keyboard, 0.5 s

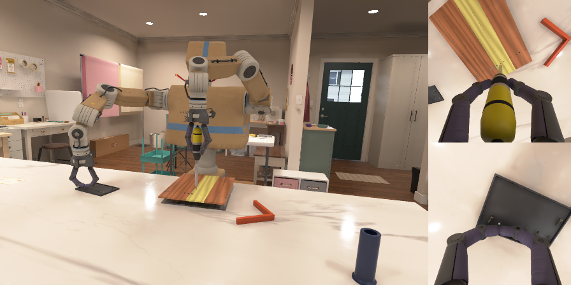R -513 369 1011, 1 99 10, 100 0 -9, 0, tips 0 -7 129, 0 7 130. L -54 172 903, 1 100 3, 77 1 -63, 25, tips 0 21 145, 0 -20 146. Base. Camera 378, 1 16 99, 100 -4 0

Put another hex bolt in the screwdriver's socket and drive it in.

R> index 0 -1 0 L> d2 f15 w1 x15
